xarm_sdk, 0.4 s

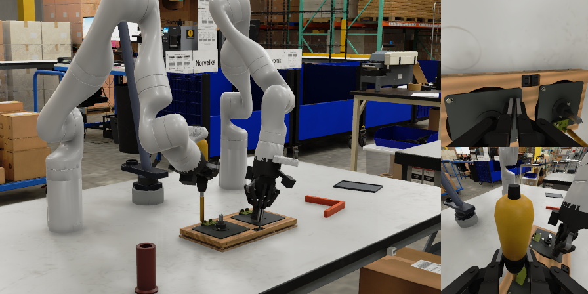R 361 -110 928, -44 76 -48, 87 50 0, 30. L 439 26 812, 0 -26 -97, 0 -97 26, 4. Camera 1469 -1156 1275, -69 70 -18, 71 71 1
right.set_servo_cartesian([360.9, -109.8, 927.6, -179.9, -61.6, 119.8])
right.set_gripper_position(302)
left.set_servo_cartesian([438.8, 26.1, 812.0, 164.9, -0.3, -0.1])
left.set_gripper_position(37)

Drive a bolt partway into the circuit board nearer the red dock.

right.set_servo_cartesian([361.8, -110.9, 923.3, -179.9, -61.6, 119.8])
right.set_gripper_position(1)
left.set_servo_cartesian([436.9, 26.5, 806.2, 165.1, -0.1, -0.1])
left.set_gripper_position(72)
